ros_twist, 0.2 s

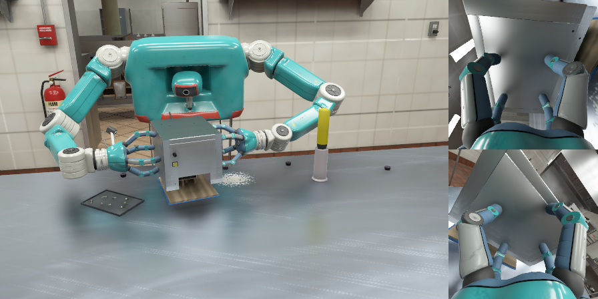R 472 -118 884, -19 98 -1, 98 19 -1, 90, tips 0 -52 123, 53 0 123, 0 52 123, -50 0 123. L 436 60 882, 21 -98 1, -75 -16 -64, 90, tips 0 52 123, 53 0 123, 0 -52 123, -52 0 123. Base. Camera 1452 -34 1229, -94 11 -33, 13 99 -2

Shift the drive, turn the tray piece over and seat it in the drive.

right_twist: {linear: {x: 0.003, y: -0.002, z: -0.087}, angular: {x: 0.00, y: 0.00, z: 0.00}}
right_gripper: {position: 0.089}
right_thumb: {thumb_x: 0.000, thumb_y: 0.000, thumb_z: 0.000}
right_index: {index_x: 0.000, index_y: 0.000, index_z: 0.000}
right_middle: {middle_x: 0.000, middle_y: 0.000, middle_z: 0.000}
right_ring: {ring_x: -0.002, ring_y: 0.000, ring_z: 0.005}
left_twist: {linear: {x: 0.001, y: -0.002, z: -0.096}, angular: {x: 0.00, y: 0.00, z: 0.00}}
left_gripper: {position: 0.090}
left_thumb: {thumb_x: 0.000, thumb_y: 0.000, thumb_z: 0.000}
left_index: {index_x: 0.000, index_y: 0.000, index_z: 0.000}
left_middle: {middle_x: 0.000, middle_y: 0.000, middle_z: 0.000}
left_ring: {ring_x: 0.000, ring_y: 0.000, ring_z: 0.000}
cmd_vel: {linear: {x: 0.000, y: 0.000}, angular: {z: 0.00}}
